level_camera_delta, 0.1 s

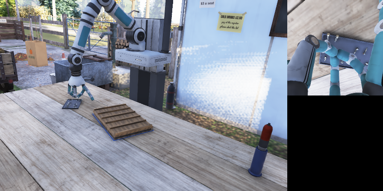R -403 499 1267, 1 100 2, -59 2 -81, 1, tips 0 -7 132, 102 -33 138, 7 6 134, -6 7 134, -102 -33 138. Base. Camera 1293, 2 34 94, 100 -5 0

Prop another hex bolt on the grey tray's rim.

R508500502499545501499t500501500i500500500m497499497r504499498l500500499 B500500500
